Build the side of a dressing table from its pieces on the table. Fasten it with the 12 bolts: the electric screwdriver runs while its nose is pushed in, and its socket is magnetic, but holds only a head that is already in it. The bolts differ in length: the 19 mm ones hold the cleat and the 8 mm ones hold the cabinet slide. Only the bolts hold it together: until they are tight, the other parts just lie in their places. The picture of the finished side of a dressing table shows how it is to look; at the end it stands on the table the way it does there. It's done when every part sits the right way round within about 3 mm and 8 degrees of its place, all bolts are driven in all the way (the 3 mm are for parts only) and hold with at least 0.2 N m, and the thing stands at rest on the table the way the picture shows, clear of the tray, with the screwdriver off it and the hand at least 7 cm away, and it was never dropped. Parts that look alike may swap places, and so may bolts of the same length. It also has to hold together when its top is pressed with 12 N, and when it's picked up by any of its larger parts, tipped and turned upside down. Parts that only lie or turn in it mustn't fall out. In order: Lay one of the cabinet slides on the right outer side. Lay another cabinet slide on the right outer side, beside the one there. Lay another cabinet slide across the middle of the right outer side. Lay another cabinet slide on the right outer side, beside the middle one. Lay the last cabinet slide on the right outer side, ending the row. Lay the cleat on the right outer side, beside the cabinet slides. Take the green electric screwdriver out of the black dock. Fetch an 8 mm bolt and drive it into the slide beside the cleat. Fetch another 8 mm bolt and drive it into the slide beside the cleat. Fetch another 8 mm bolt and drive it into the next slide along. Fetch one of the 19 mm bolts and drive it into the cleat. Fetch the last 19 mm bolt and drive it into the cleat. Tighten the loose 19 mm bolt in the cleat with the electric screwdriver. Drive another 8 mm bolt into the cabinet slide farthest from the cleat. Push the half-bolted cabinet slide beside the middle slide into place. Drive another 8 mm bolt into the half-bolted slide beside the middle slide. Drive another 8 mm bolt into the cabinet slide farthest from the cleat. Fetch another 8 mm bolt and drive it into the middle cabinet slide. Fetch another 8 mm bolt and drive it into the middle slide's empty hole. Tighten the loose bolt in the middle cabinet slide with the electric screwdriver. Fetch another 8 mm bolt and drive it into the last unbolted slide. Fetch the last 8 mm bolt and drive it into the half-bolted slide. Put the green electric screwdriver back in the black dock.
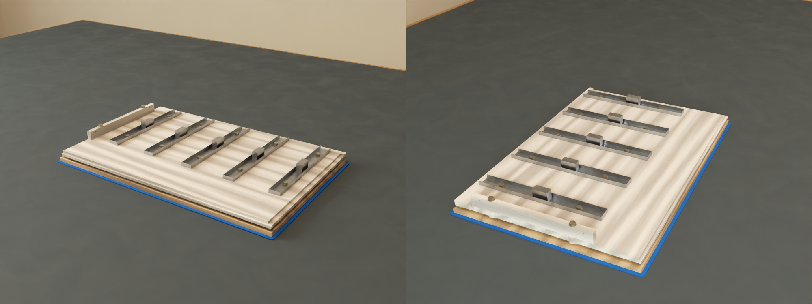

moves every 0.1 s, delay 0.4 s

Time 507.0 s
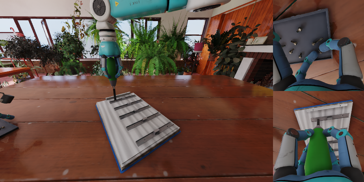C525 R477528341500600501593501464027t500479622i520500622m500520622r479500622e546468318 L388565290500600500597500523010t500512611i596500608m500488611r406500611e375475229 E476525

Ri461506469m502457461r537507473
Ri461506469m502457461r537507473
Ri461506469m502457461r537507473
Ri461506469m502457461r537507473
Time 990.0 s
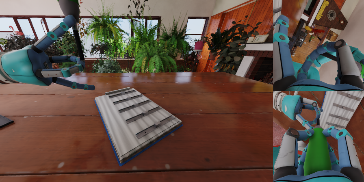C525 R465475306499600501600501505026t500480622i520500622m500519622r479500622e535440315 L465509308591498541460475588000t500505611i576500622m500494611r415500618e375505227 E476525

Rt501531479i460498467m503460467r539498468
Rt501531478i460498466m503460467r539498468
Rt501531478i460498466m503460467r539498468
Rt501531478i460498466m503460467r539498468
Rt501531479i460498467m503460467r539498468
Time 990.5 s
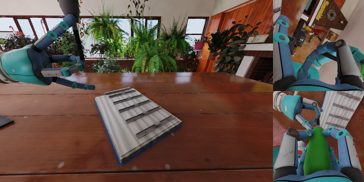C525 R465475306500600501600500505026t500480622i520500622m500519622r479500622e535440315 L465509308591498541460475588000t500505611i576500622m500494611r415500618e375505227 E476525

Rt501531479i460498467m503460467r539498468
Rt501531478i460498466m503460467r539498468
Rt501531478i460498466m503460467r539498468
Ri460498467m503460467r539498468 Lt500495496m500510492
Rt501531479i460498467m503460467r539498468 L501497498t500497498m500508494
Rt501531479i460498467m503460467r539498468 Lt500498498m500506495
Rt501531478i460498466m503460467r539498468 L501497498t500499499i503500498m500505496r499500499
Rt501531478i460498466m503460467r539498468 L501498498i506500497m500504497r497500498
Rt501531478i460498466m503460467r539498468 Lt500499500i508500496m500503498r496500497
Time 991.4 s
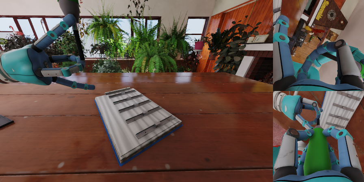C525 R465475306500600501600500505026t500480622i520500622m500519622r479500622e535440315 L465509308591498541460475588000t500505611i576500622m500494611r415500618e375505227 E476525

Rt501531478i460498466m503460467r539498468 Li508500495
Rt501531478i460498466m503460467r539498468 Li507500496m500502498r496500497
Rt501531478i460498466m503460467r539498468 Li506500496r495500496
Rt501531478i460498466m503460467r539498468 Li505500497
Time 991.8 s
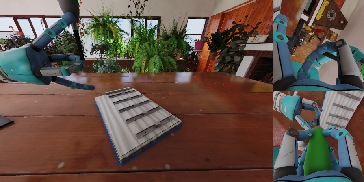C525 R465475306500600501600500505026t500480622i520500622m500519622r479500622e535440315 L465508307591498541460475588000t500506611i579500620m500494611r413500616e374505227 E476525

Rt501531478i460498466m503460467r539498468 Li504500497m500502499r496500497
Rt501531478i460498466m503460467r539498468 L501500499r496500497
Rt501531478i460498466m503460467r539498468 L501502499t500500499i502500498m500501499
Rt501531478i460498466m503460467r539498468 L500503499
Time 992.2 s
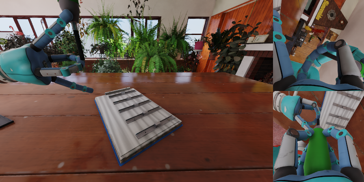C525 R465476306500600500600500505026t500480622i520500622m500519622r479500622e535440315 L465508307591498541460475588000t500506611i588500615m500494611r410500614e374505227 E476525

Rt501531478i460498466m503460467r539498468 L500504500i502500499
R501497499500499501500t501531479i460498466m503460467r539498468 L500506500r499500499
Rt501531479i460498466m503460467r539498468 L500506500
Rt501531479i460498466m503460467r539498468 L500504500
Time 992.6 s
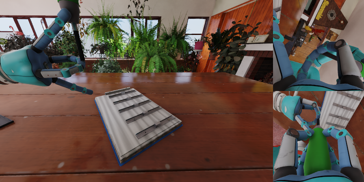C525 R465476306500600500600500505026t500480622i520500622m500519622r479500622e535440315 L465509307591498541460475588000t500506611i591500613m500494611r407500612e375505227 E476525

Rt501531478i460498466m503460467r539498468 Li501500499
Rt501531478i460498466m503460467r539498468
Rt501531479i460498466m503460467r539498468
Rt501531479i460498466m503460467r539498468 Li499500500
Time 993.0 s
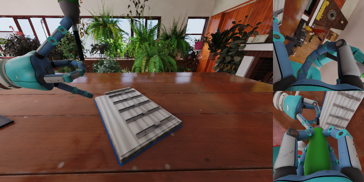C525 R465476307499600500600501506026t500480622i520500622m500519622r479500622e535440315 L465512308591498541460475588000t500506610i593500612m500494610r407500612e375507226 E476525

Rt501531479i460498466m503460467r539498468 Li499500500
Rt501531478i460498466m503460467r539498468
Rt501531478i460498466m503460467r539498468 Li501500500
Rt501531479i460498466m503460467r539498468
Rt501531479i460498466m503460467r539498468
Rt501531479i460498466m503460467r539498468
Rt501531478i460498466m503460467r539498468 Li501500499
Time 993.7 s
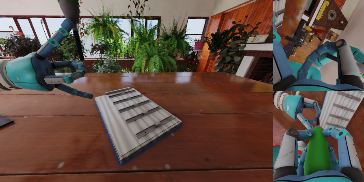C525 R465476307499600500600501506026t500480622i520500622m500519622r479500622e535440315 L465512308591498541460475588000t500506610i592500611m500494610r408500612e376507226 E476525

Rt501531478i460498466m503460467r539498468
Rt501531479i460498466m503460467r539498468
Rt501531479i460498466m503460467r539498468
Rt501531479i460498466m503460467r539498468
Rt501531478i460498466m503460467r539498468
Rt501531478i460498466m503460467r539498468
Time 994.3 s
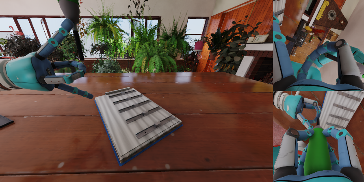C525 R465476307499600500600501506026t500480622i520500622m500519622r479500622e535440315 L465512308591498541460475588000t500506610i593500612m500494610r408500612e376507226 E476525

Rt501531479i460498466m503460467r539498468
Rt501531479i460498466m503460467r539498468
Rt501531479i460498466m503460467r539498468
Rt501531478i460498466m503460467r539498468
Rt501531478i460498466m503460467r539498468
Rt501531479i460498466m503460467r539498468
Rt501531479i460498466m503460467r539498468
Rt501531479i460498466m503460467r539498468
Rt501531478i460498466m503460467r539498468
Rt501531478i460498466m503460467r539498468
Rt501531479i460498466m503460467r539498468
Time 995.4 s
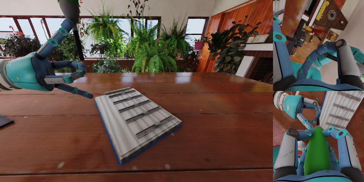C525 R465476306499600500600501506026t500480622i520500622m500519622r479500622e535440315 L465512308591498541460475588000t500506610i593500612m500494610r408500612e376507226 E476525

Rt501531479i460498466m503460467r539498468 Lr497500497
Rt501531479i460498466m503460467r539498468 L494499496m500499500
Rt501531478i460498466m503460467r539498468 L485499492t500503501i503500497m500497501
Rt501531478i460498466m503460467r539498468 L473500488501500502500t500506501m500494501
Rt501531479i460498466m503460467r539498468 L462501486503500506500
R504501503500502500500t501531479i460498466m503460467r539498468 L458503487506501514500i502500498
R511505510500504500500t501531479i460498466m503460467r539498468 L460506491510502523500m500498500e481462486
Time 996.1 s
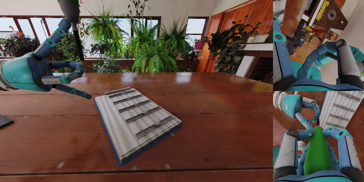C525 R465476307499600500600501506026t500480622i520500622m500519622r479500622e535440315 L463512307591499541460475588000t500506610i593500612m500494610r408500612e375507225 E476525

R520511519500506500500t501531478i460498466m503460467r539498468 L462508495513504529500i502500498
R528516526500508500500t501531478i460498466m503460467r539498468 L462508496513506530500i502500498
R532518531500510500500t501531479i460498466m503460467r539498468 L462508496512509530500i502500498
R533519532500511500500t501531479i460498466m503460467r539498468 L462509495512510530500
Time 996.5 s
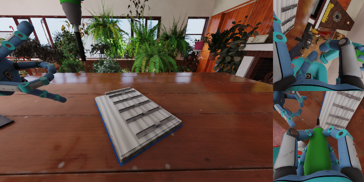C525 R466477308499600500600501504026t500480622i520500622m500519622r479500622e536441316 L447514302591510541465464586009t500511611i592500612m500489611r408500612e368501216 E476525

R533520533500511500500t501531479i460498466m503460467r539498468 L462509495511512530500
R534520533501511499500t501531478i460498466m503460467r539498468 L463509495510514529500
R533519532501510499500t501531478i460498466m503460467r539498468 L464509496509515528500
R532519532500510500500t501531478i460498466m503460467r539498468 L462509496507517528500
